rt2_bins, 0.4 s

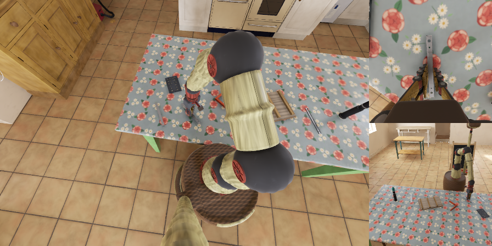R 455 -12 794, 1 0 -100, 35 -94 0, 14. Base. Camera 33 173 1648, 38 -13 -91, -31 -95 0

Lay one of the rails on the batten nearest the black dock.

0 126 118 162 128 127 116 255 128 128 128
